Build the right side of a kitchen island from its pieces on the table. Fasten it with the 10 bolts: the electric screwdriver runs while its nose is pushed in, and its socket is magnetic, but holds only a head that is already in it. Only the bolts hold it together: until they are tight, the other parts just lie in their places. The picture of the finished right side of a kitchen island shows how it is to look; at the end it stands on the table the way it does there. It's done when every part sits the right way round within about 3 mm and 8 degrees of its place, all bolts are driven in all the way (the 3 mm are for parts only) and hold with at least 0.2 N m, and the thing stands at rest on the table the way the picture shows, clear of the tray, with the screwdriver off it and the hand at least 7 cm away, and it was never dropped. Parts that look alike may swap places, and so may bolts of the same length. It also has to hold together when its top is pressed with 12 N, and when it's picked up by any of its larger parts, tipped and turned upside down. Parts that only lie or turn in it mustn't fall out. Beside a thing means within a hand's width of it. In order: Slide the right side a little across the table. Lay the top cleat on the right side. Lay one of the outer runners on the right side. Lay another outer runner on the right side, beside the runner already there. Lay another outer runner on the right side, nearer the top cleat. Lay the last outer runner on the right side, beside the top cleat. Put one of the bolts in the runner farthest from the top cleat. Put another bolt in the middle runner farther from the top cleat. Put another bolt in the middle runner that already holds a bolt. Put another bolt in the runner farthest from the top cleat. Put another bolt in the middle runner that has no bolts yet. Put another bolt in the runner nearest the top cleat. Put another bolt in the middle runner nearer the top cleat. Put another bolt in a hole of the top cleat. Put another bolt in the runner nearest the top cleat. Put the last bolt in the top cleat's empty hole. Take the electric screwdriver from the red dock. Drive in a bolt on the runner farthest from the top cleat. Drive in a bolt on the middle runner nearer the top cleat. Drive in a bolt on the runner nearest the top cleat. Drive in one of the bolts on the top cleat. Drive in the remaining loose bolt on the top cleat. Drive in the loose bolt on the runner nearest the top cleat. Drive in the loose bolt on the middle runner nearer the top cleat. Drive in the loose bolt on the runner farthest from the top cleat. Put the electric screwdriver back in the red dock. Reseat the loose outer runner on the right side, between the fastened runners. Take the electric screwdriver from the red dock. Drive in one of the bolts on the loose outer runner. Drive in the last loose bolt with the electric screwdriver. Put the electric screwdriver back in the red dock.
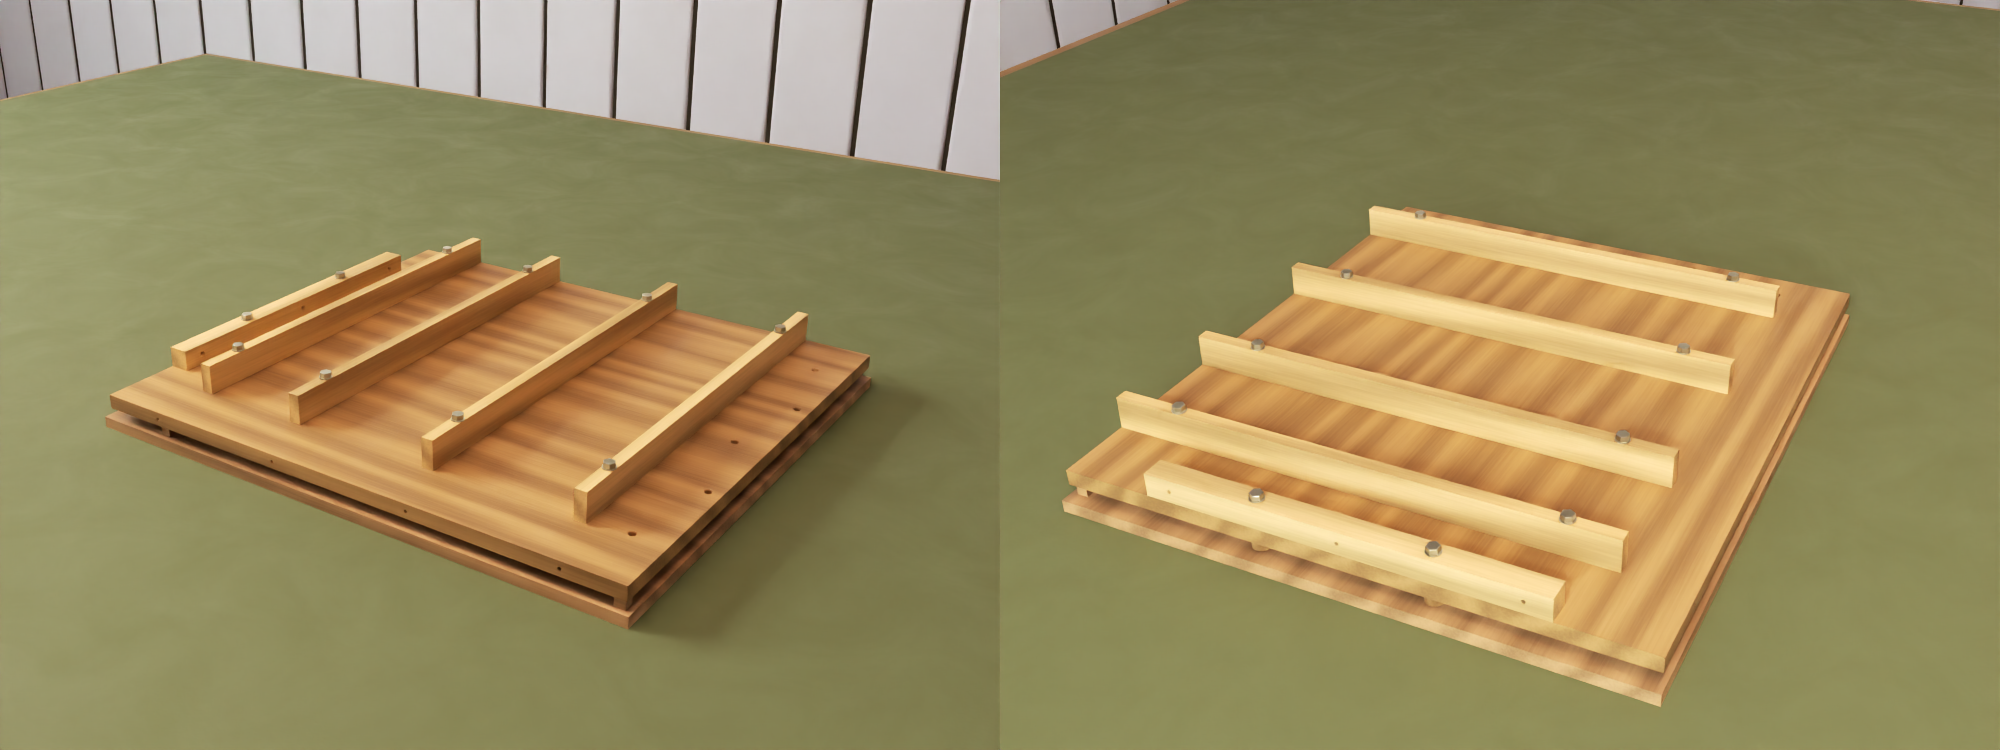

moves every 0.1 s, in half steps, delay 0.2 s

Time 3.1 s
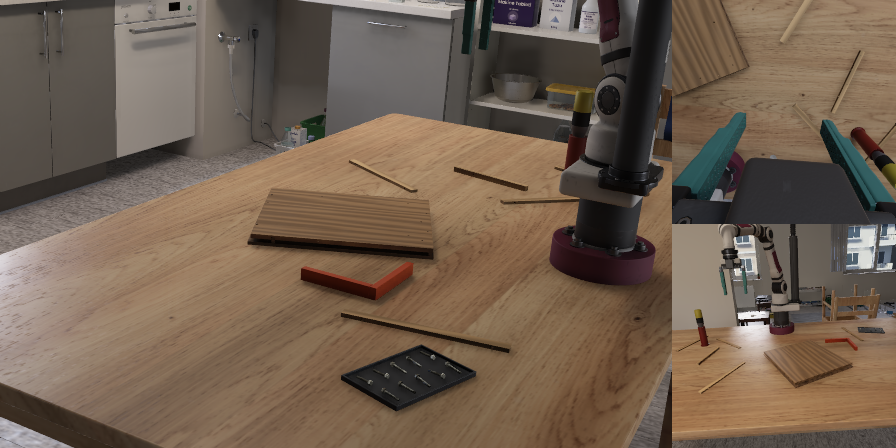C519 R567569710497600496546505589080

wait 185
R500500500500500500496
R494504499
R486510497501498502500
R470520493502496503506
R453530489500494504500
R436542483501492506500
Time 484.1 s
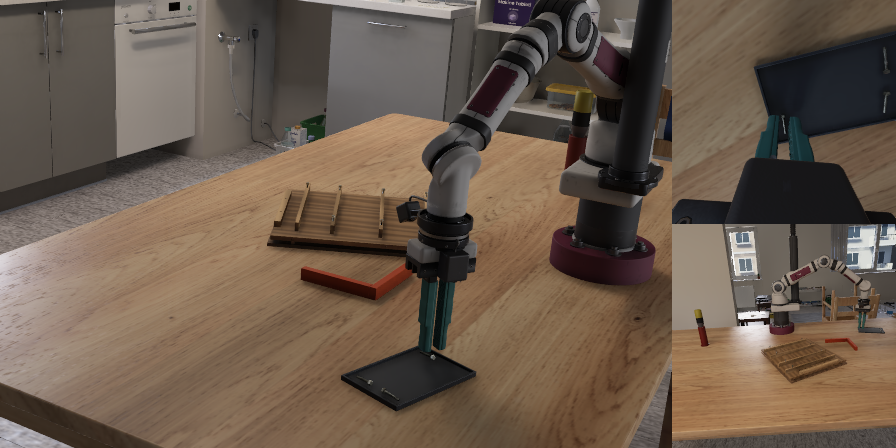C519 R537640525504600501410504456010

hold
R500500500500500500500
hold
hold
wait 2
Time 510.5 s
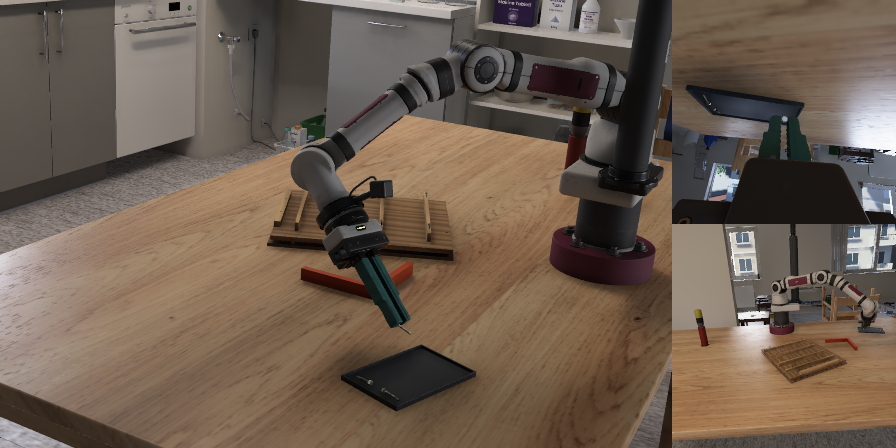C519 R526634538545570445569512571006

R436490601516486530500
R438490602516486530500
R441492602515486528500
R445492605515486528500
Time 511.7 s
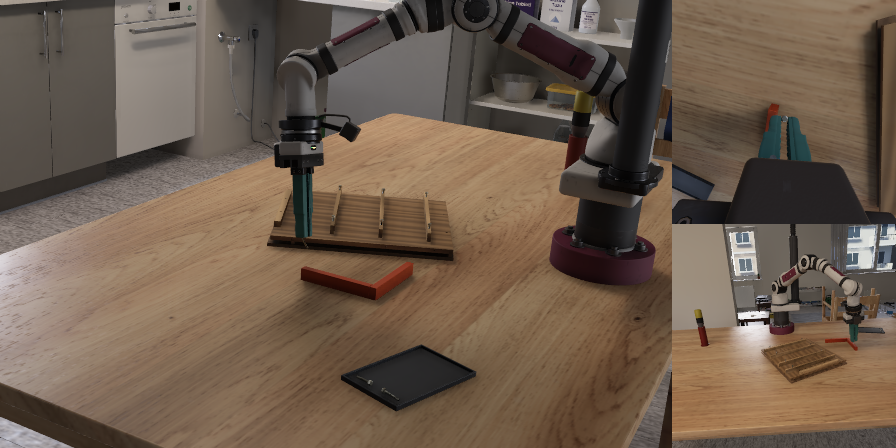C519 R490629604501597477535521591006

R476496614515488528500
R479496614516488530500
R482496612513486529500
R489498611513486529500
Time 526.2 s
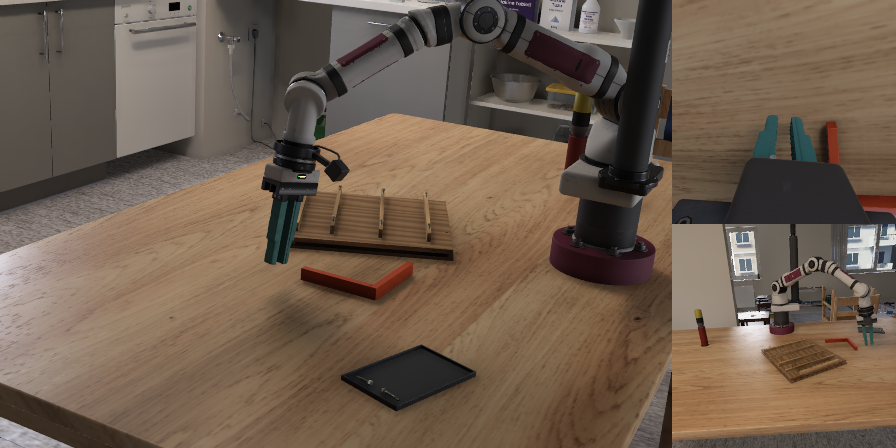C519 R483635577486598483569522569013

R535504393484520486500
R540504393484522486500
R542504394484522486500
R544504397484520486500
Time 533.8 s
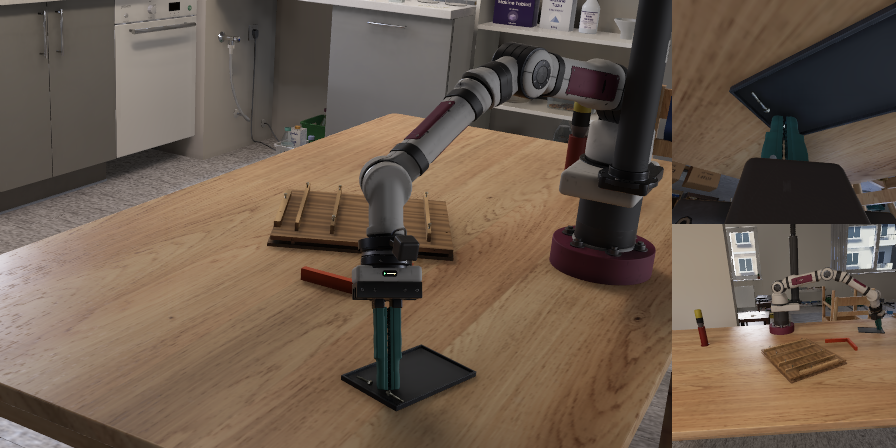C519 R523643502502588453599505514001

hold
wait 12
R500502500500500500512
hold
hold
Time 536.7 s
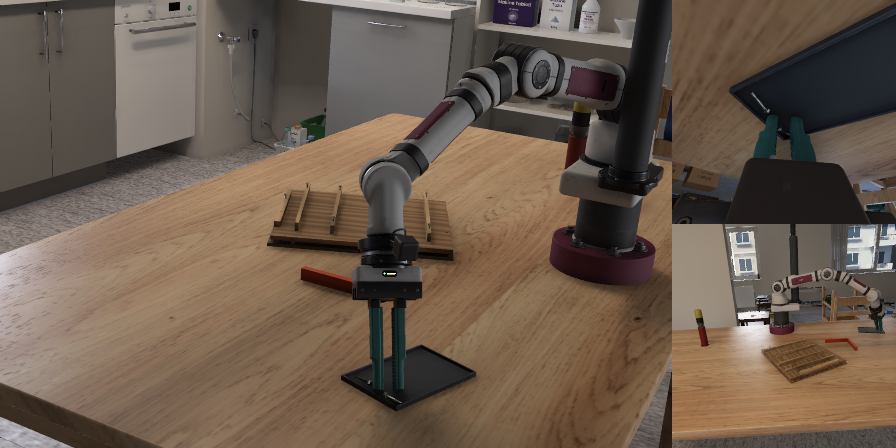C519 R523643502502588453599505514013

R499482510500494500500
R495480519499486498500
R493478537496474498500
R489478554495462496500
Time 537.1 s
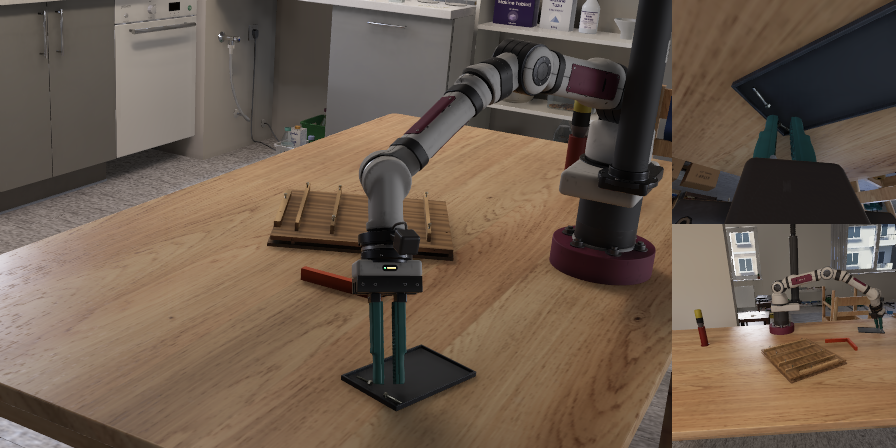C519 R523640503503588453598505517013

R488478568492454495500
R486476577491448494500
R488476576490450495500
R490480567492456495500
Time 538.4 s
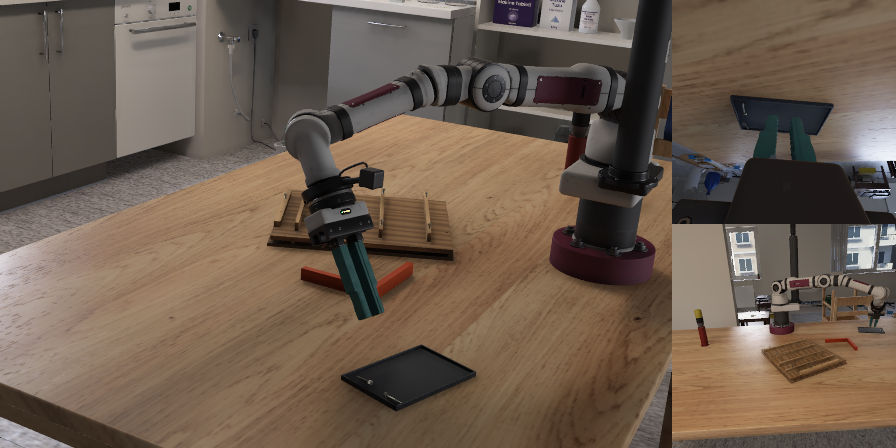C519 R519631528535582455574505567013

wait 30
R500500500500498500497
R502500499498496501500
R501500497496492505500
R500502496495484510500
R500502493492476514500
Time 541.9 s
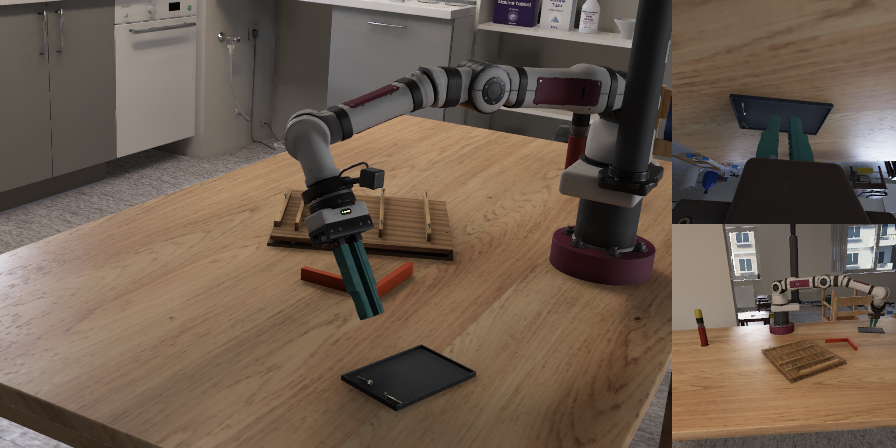C519 R519631528535582455572507569010

R499504491489468521500
R500504488487460525500
R500504488485454528500
R500506486483450529500
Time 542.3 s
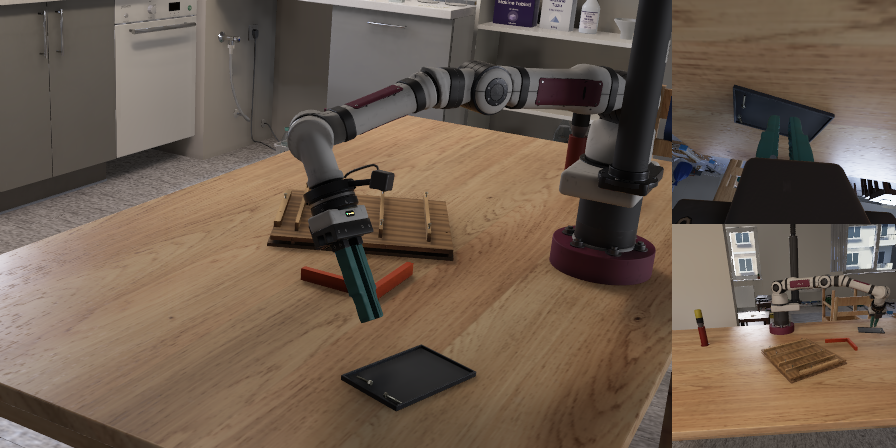C519 R518631526533584457553521582010

R499504484483450529500
R499504484486450530500
R499504487486448530500
R500504486487448529500
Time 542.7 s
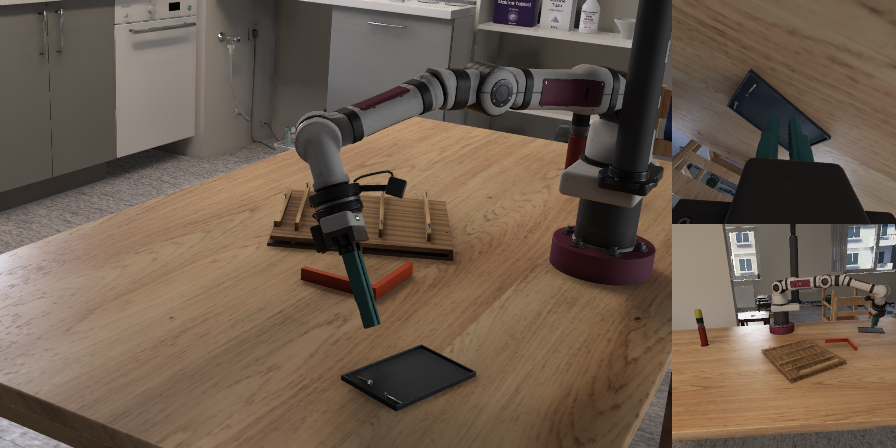C519 R517633523531586458515539591010

R500504486486448527500
R499504484486448527500
R500504486486446527500
R500504486487446529500
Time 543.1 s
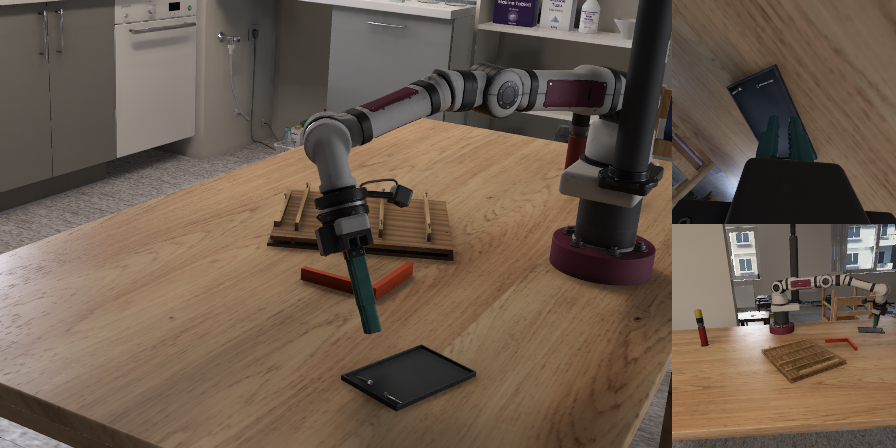C519 R517633519529587461472547584010

R499504487489446528500
R499506484489448528500
R499506484488448526500
R500504486490446525500
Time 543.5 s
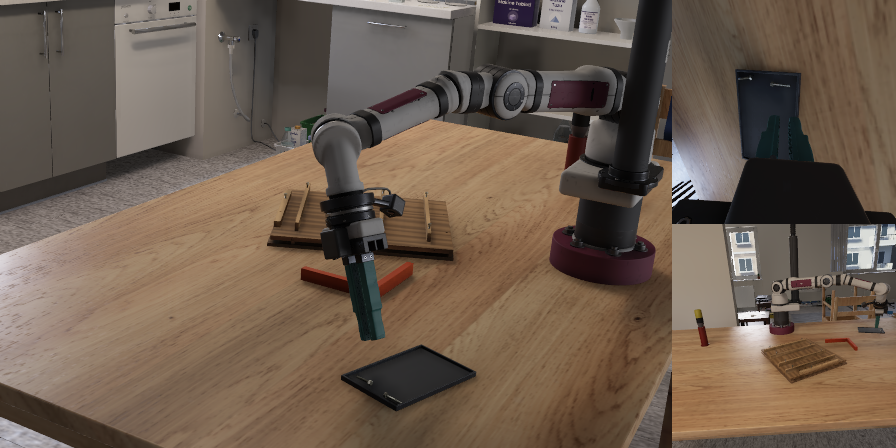C519 R517634516525590464434544561010

R499504487491446527500
R499504487491446527500
R498502485491446527500
R499504484492444526500
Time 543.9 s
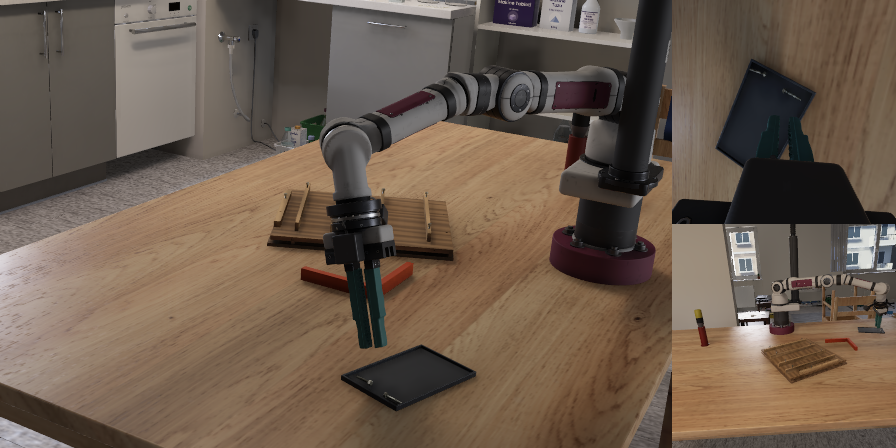C519 R517635513522591466409532527010

R499504484492444526500
R499504484492446526500
R498502485492446526500
R498502485494444525500
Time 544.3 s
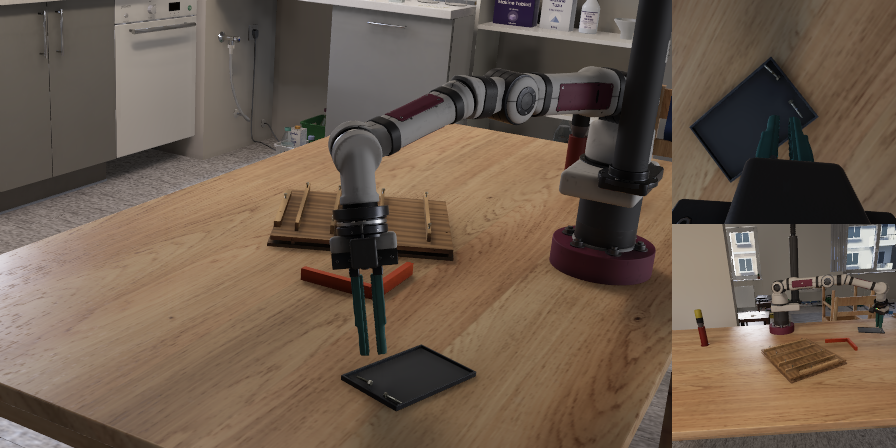C519 R517635509518593469402515487010

R500504486494446525500
R500504486494448525500
R499504487495454522500
R497506488497460518500
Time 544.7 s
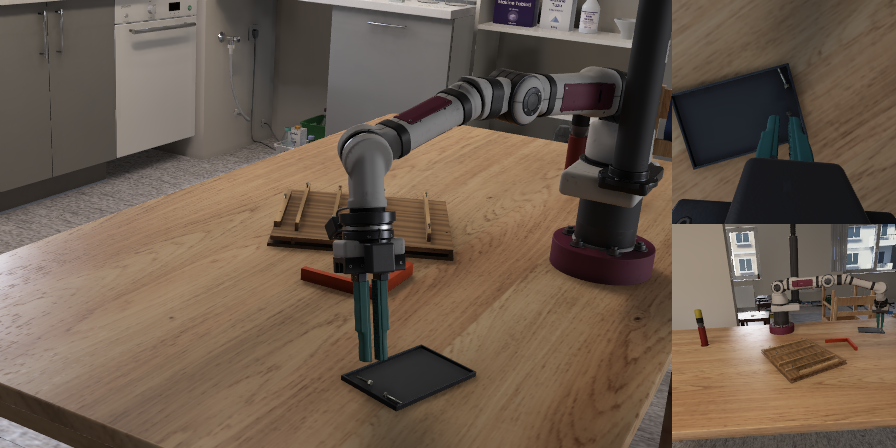C519 R517636506513595471413497450010

R499508491498468515500
R500510493499478510500
R500508496499488506500
R499508498499494503500
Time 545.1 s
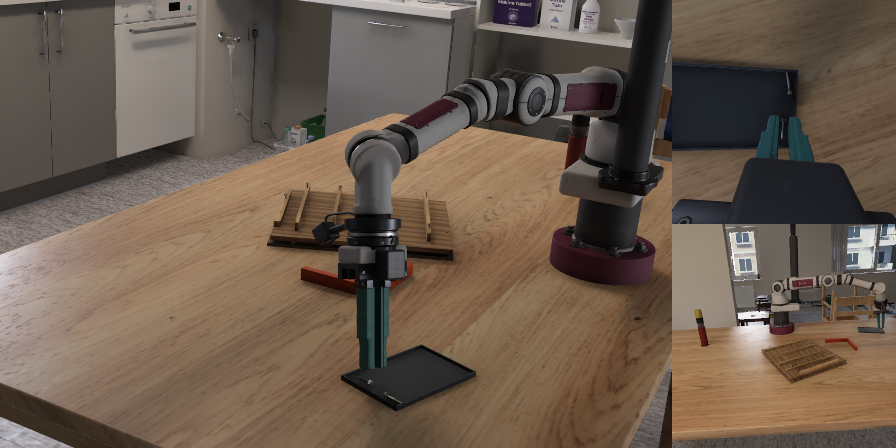C519 R517638504510596472429487431010

R500504500
hold
hold
hold
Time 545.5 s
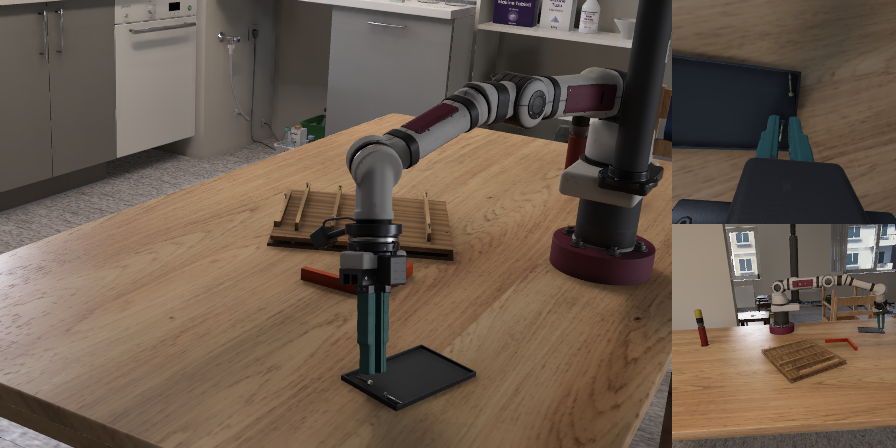C519 R518639504509596472431486429010

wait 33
R500500500500498500504
R502502499500492500500
R503504501500488500500
R501508502
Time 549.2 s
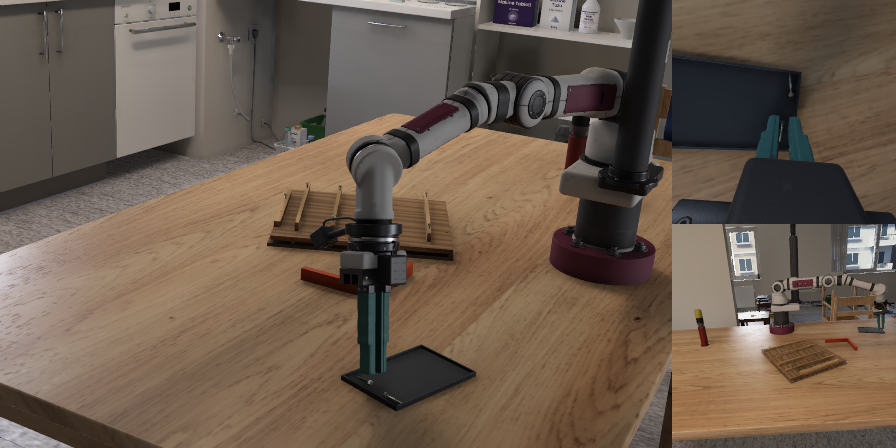C519 R518639504510596472432486428014

R500510500
R500510500
R502508499
R503504501
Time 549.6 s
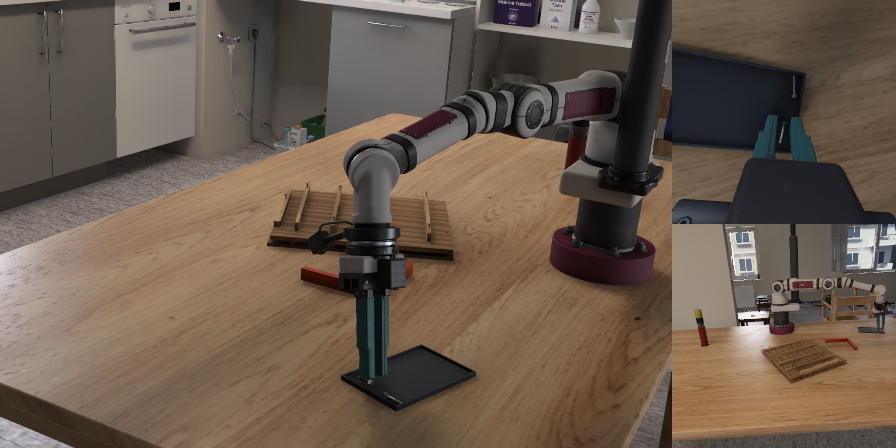C519 R518641504511596473435486425014

R504502502
R505500504
R502502503
R501506502
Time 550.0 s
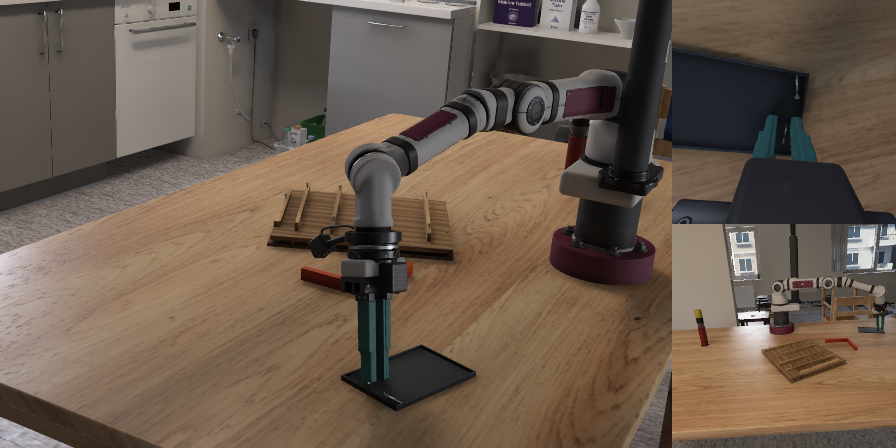C519 R519641504511596473435486425014

R501508502
hold
hold
hold
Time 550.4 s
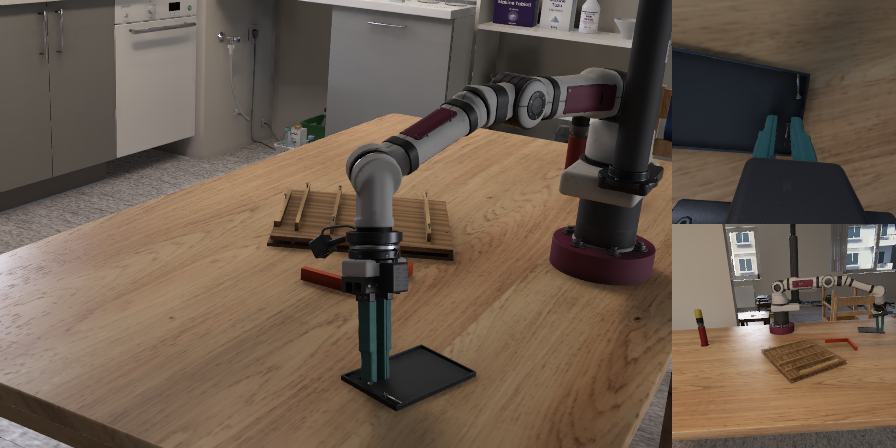C519 R519641504511595472435485425014

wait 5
R504506502
hold
hold
hold
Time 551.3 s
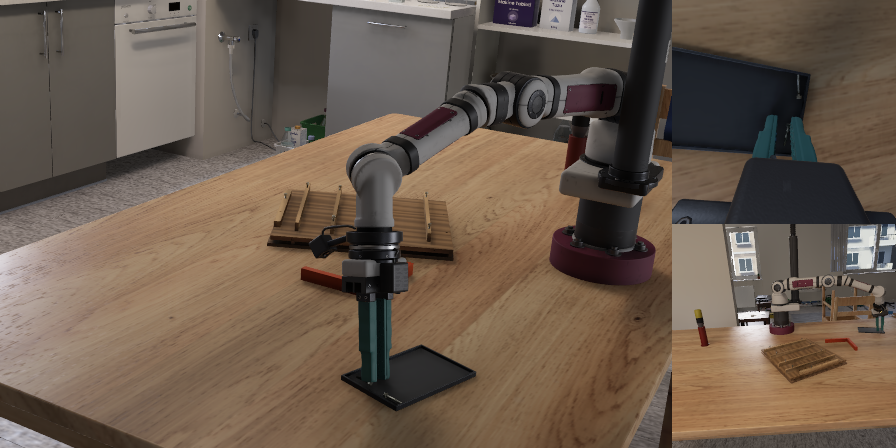C519 R519641504511595472435485425014

hold
hold
hold
hold
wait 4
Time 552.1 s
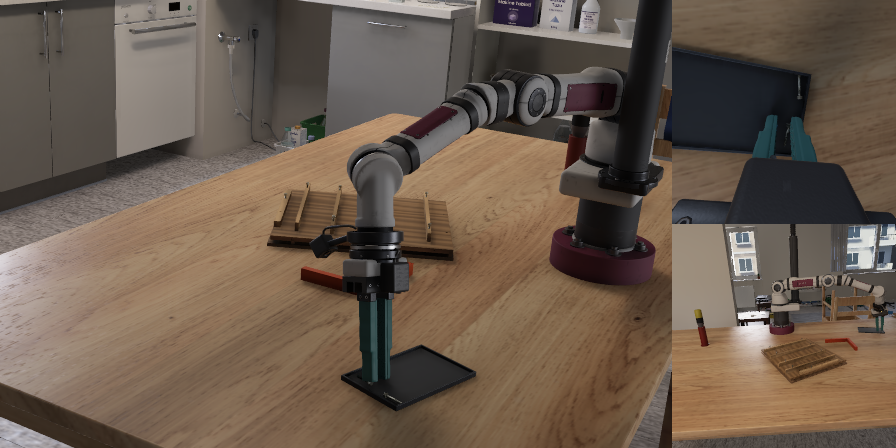C519 R519641504511595472435485425014

R503502501
R503498501
R503490501
R504476502502500499500
R509464506504502500500
R517448508508504497500
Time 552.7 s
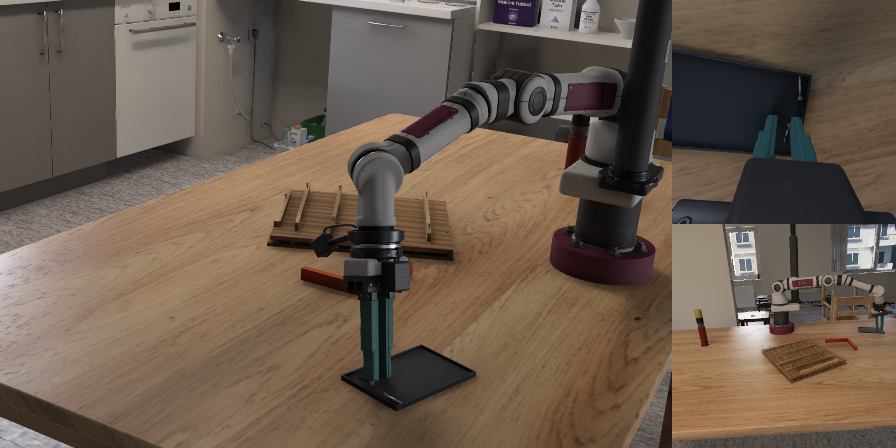C519 R519640505511596473435486425014

R523434511511504495500
R527424514515504493500
R531418516517506494500
R529424517517506494500
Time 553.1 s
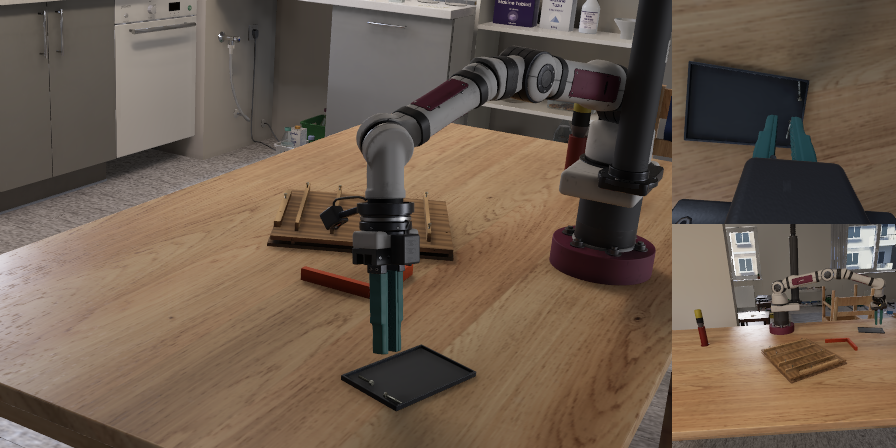C519 R523629507512597478433491426014

R527434516515506493500
R521452511511504495500
R514468508508504497500
R509486504
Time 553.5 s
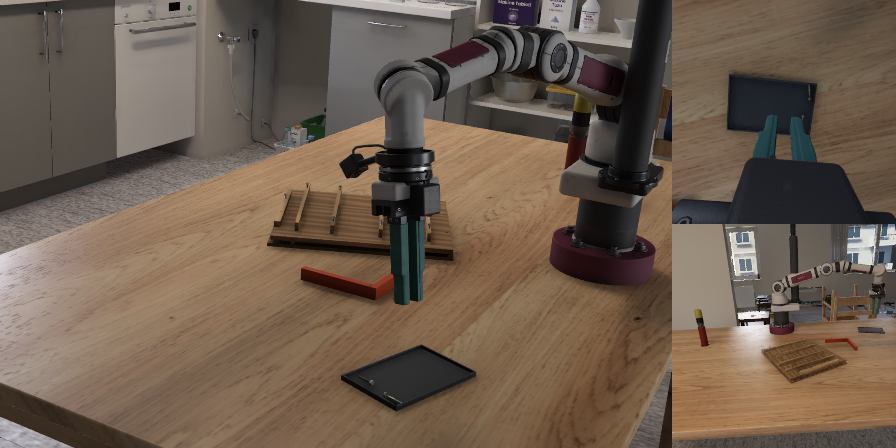C519 R528614510514598487429501429014

R504494502
hold
hold
hold
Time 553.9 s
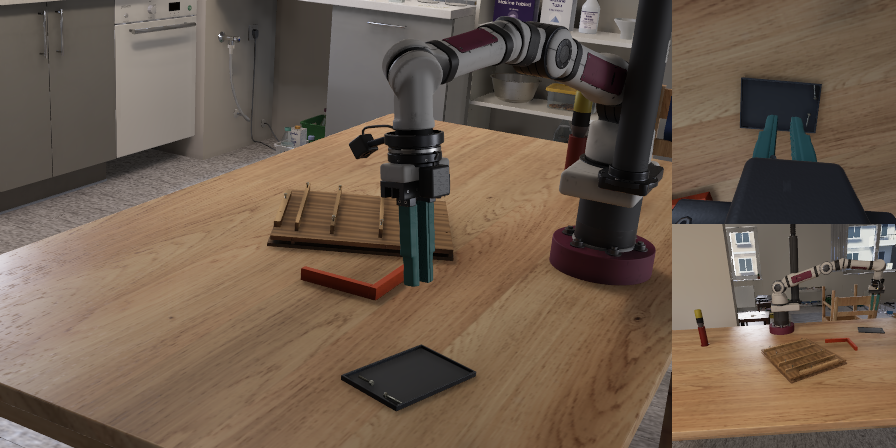C519 R530611511515598490429503430014

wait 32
R499502498500500500497
R496510498499498503500
R490524495499496506500
R479544489500494512500
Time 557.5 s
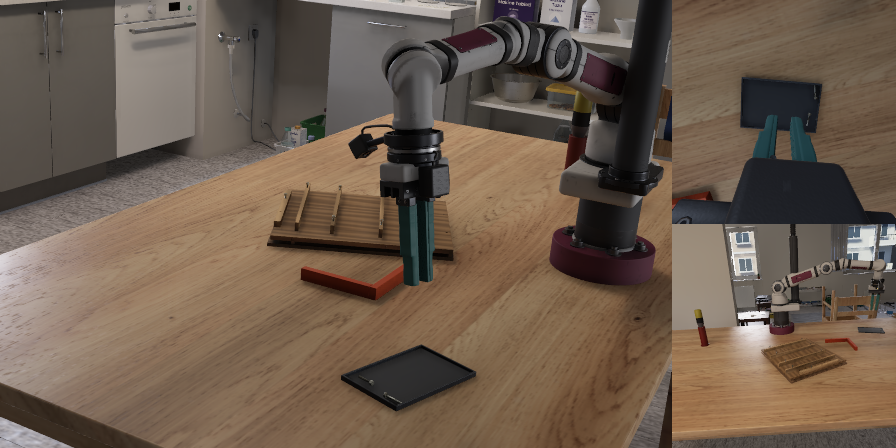C519 R529611511515598490429503430010

R469564484501492516500
R462580481499490522500
R459588479499488524500
R462580481498490523500
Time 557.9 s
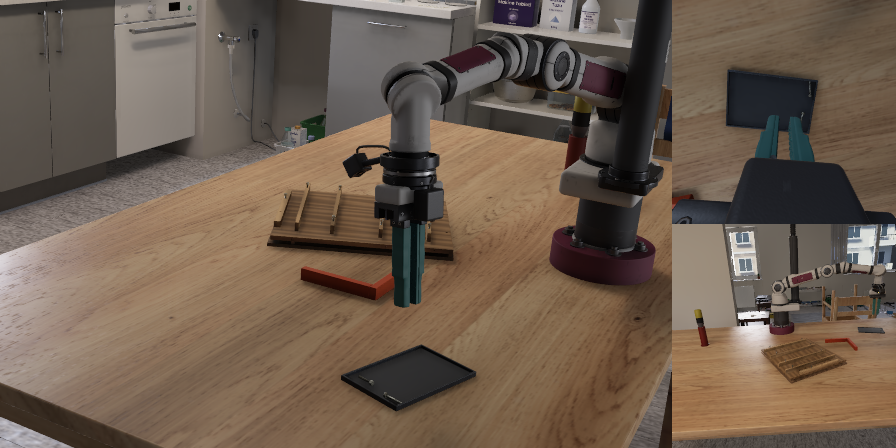C519 R525622508507599490432498427011

R471566483497492518500
R481546488498496513500
R489528493500498507500
hold
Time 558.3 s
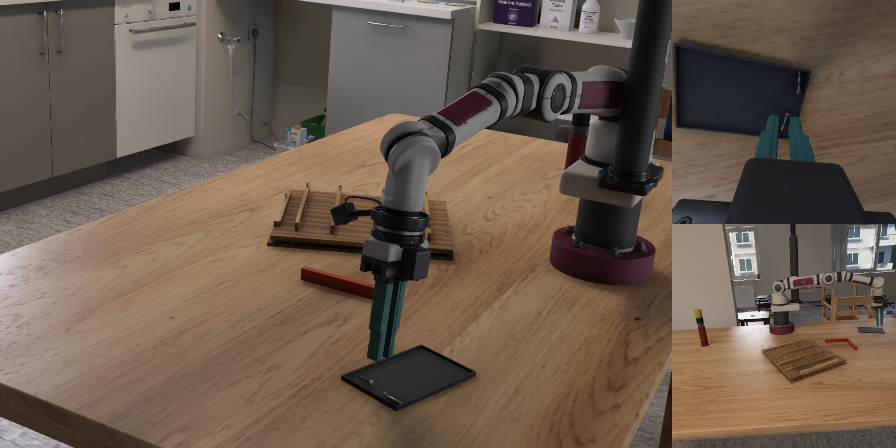C519 R518637505495599490438489422011

hold
hold
hold
R500502500
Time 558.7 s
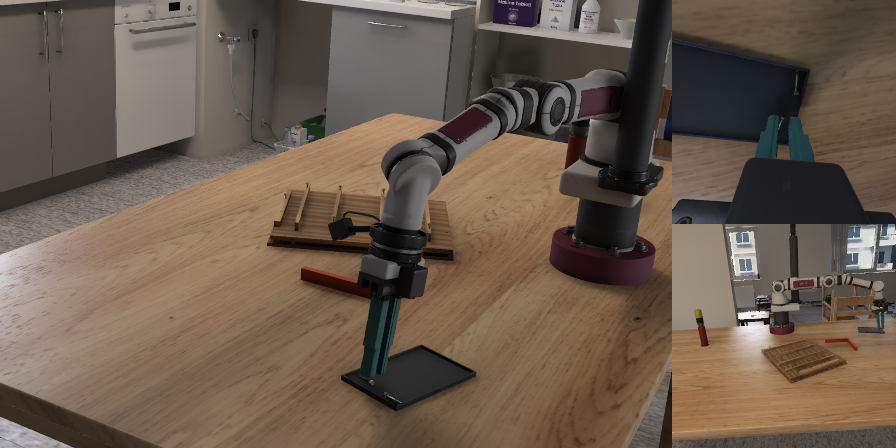C519 R517640505492599490439487422011

hold
R500500500
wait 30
R500502500
R500506500
R500512500
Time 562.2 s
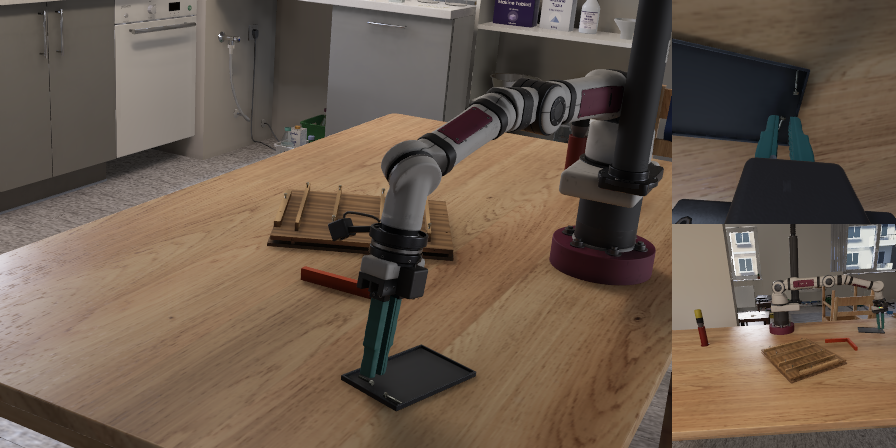C519 R517640505492599490439487422011

R500512500
R500508500
R501504502
R504502502
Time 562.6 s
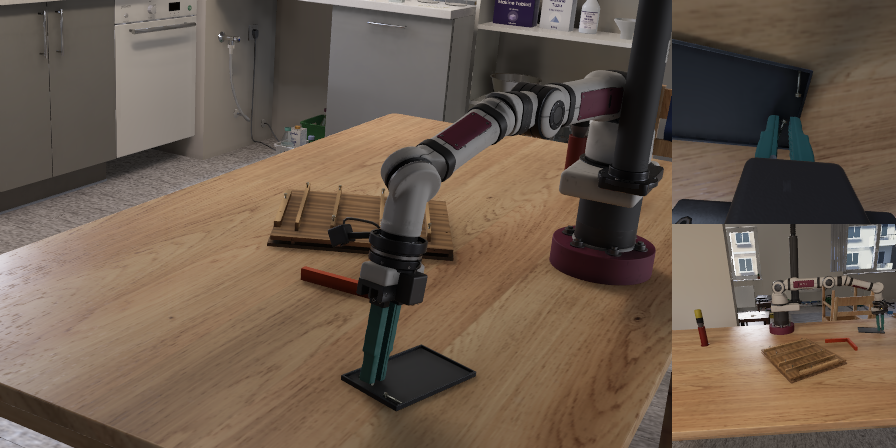C519 R517642505492599490439487422011

R504502502
R504502502
R503504501
R501506502
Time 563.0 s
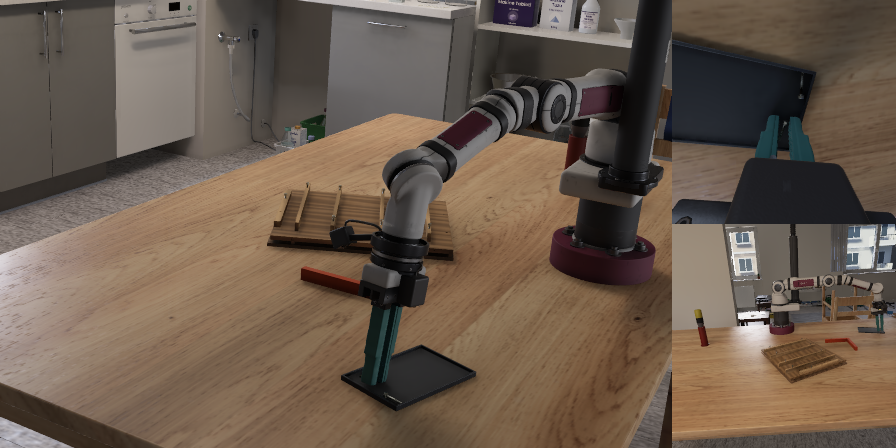C519 R517643505492599490439487422011

hold
hold
hold
hold
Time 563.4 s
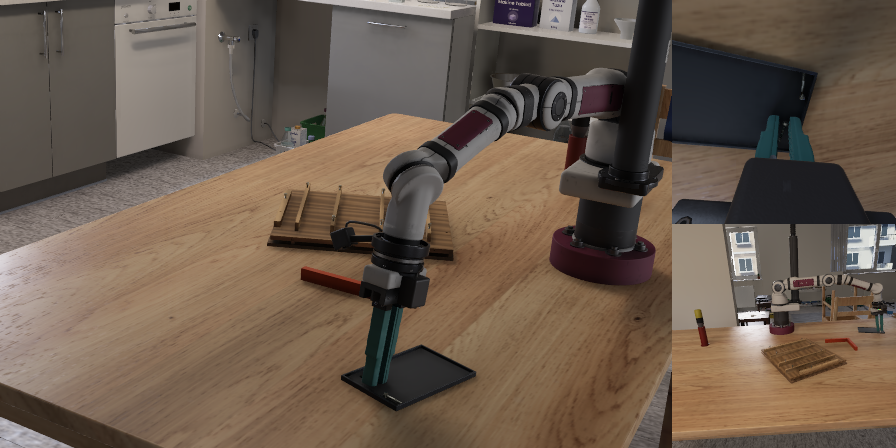C519 R518643505492599489439487422010

hold
hold
hold
R501504502500500500497
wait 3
R499504498500500500497
hold
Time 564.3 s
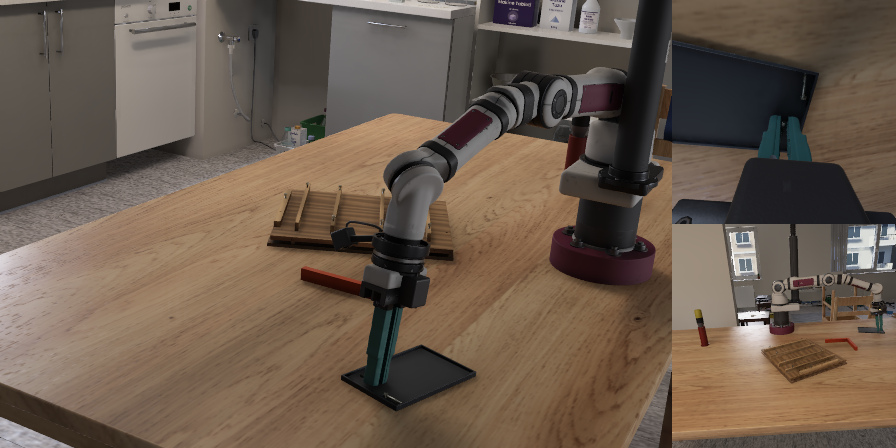C519 R518643505493599489439487422007

hold
R499504498498500501505
hold
hold
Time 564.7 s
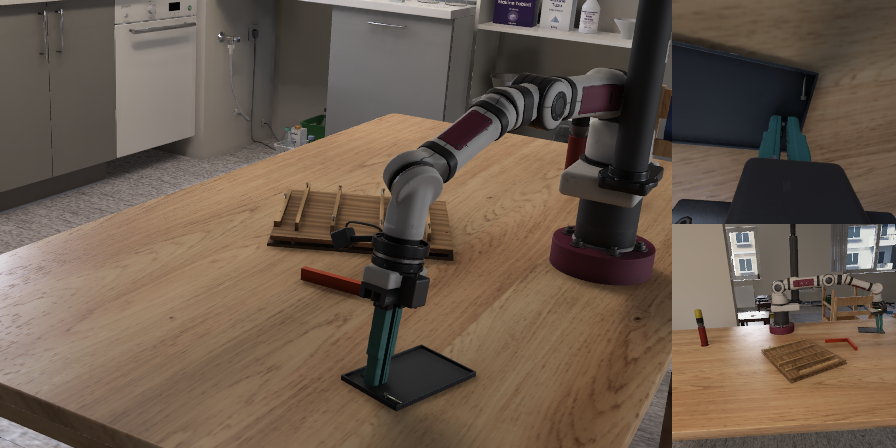C519 R518643505493599490439487422006

hold
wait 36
R500502500
R500498500
R500494500500504500500
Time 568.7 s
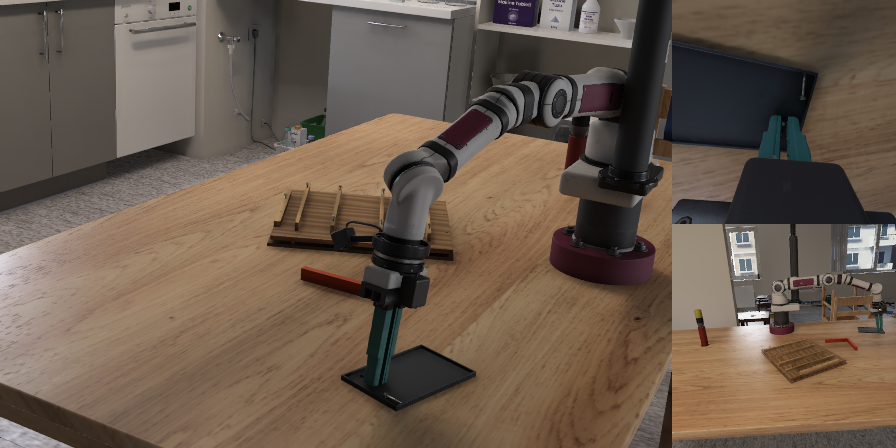C519 R518643505492599489439487422006

R501488502502510499500
R502484503501516497500
R503484505499526494500
R504484507499538491500
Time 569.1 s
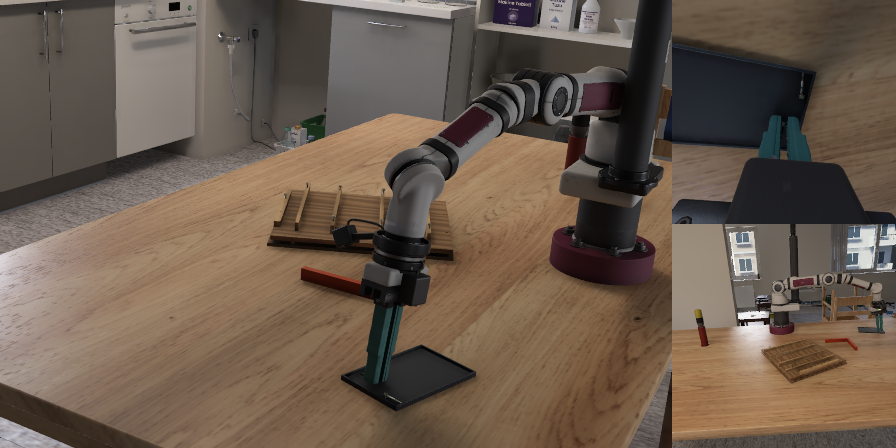C519 R518641506492599490435487425006

R508488509501548490500
R508490509501554490500
R507492512500558488500
R507492512500560488500
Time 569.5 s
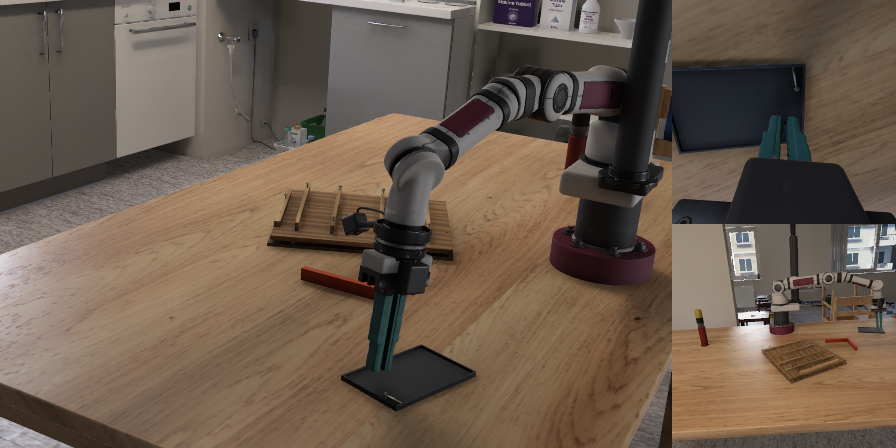C519 R518638507495599491416491447006

R507492512501560490500
R509494511502560492500
R509496511502560492500
R509496511502560492500
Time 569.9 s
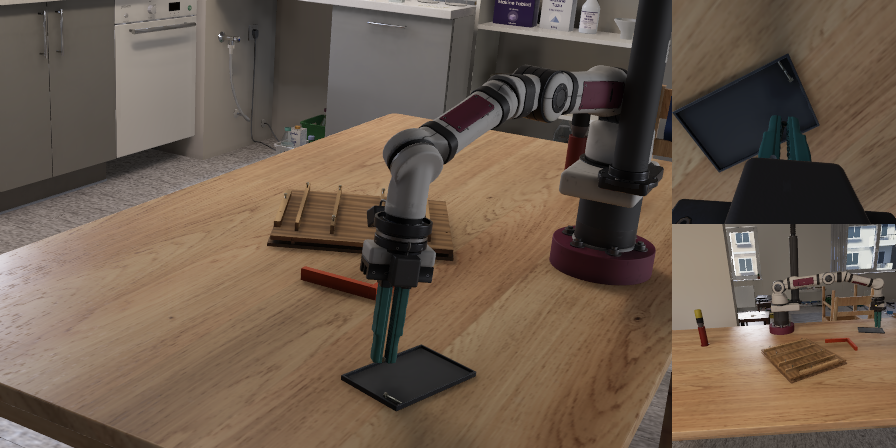C519 R519637510499600492401498487006

R509496511502562492500
R509496511502562492500
R507498512503562493500
R507498512505560492500
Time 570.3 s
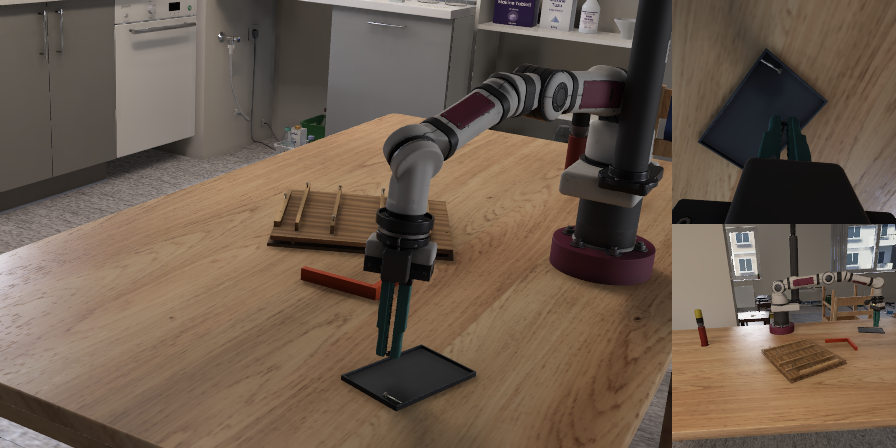C519 R521636512501600494405503531006

R509498511505560492500
R509500511504562495500
R509500511505562497500
R509500511506560494500
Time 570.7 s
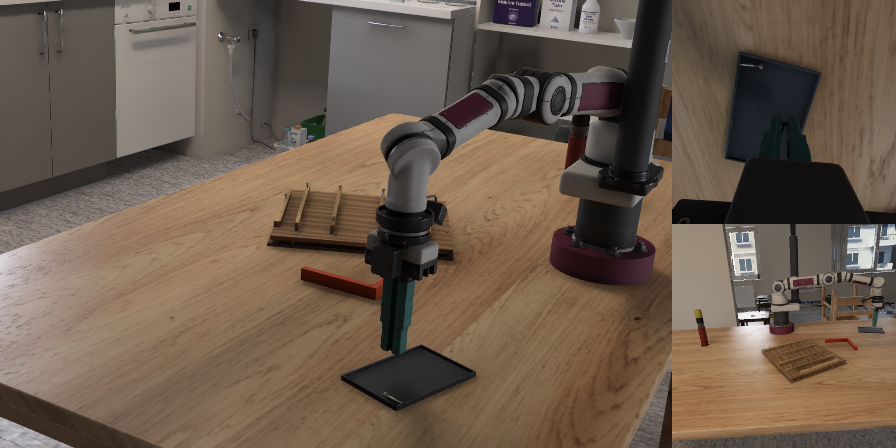C519 R522636515504600496427506569006

R509502511506560494500
R509504511507560496500
R509502511508560497500
R509502511508560497500
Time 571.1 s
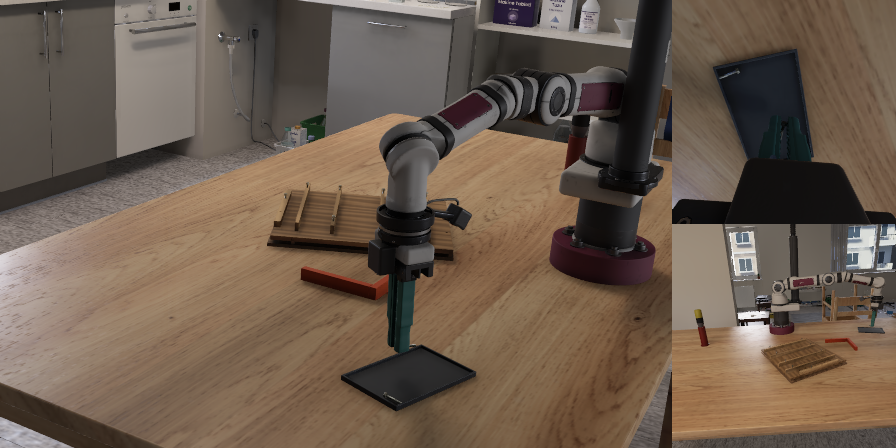C519 R524636518505600498464504593006

R507504512508562497500
R507506512508562497500
R508506509508560497500
R508508509509560499500
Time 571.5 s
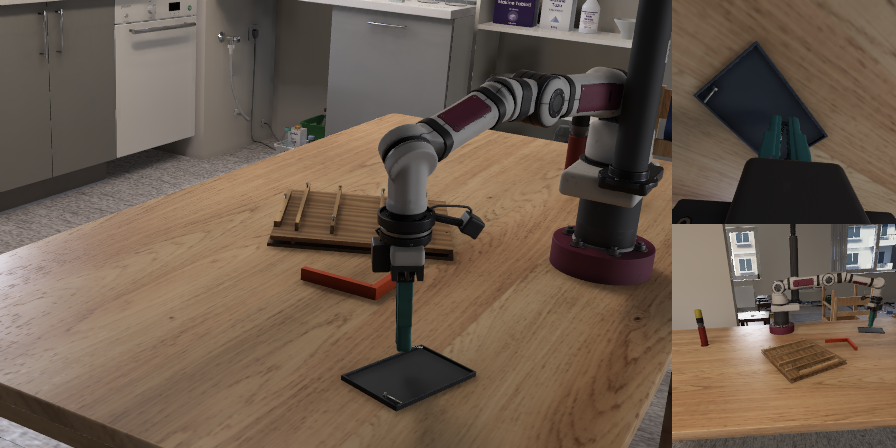C519 R526636521507600501508498600006

R508508509510560501500
R508508509510560501500
R508508509509556499500
R506510510509550499500
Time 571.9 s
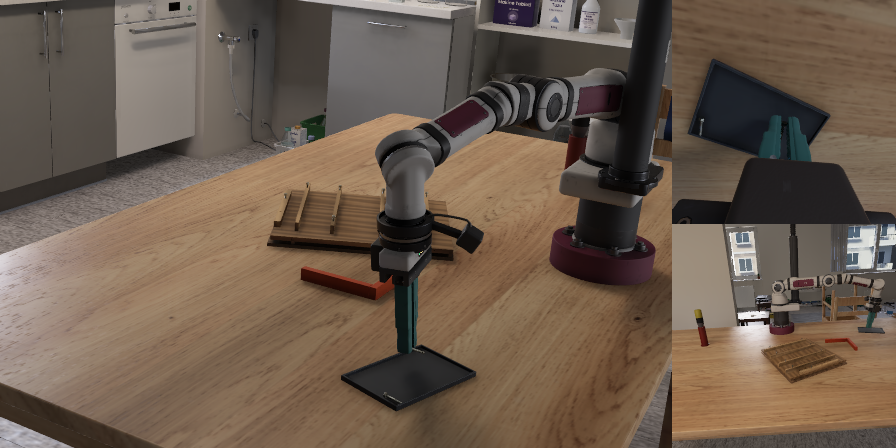C519 R529638524508600505549492587006

R504512507507540500500
R503516505506530501500
R504516502503520501500
R501514502503512501500
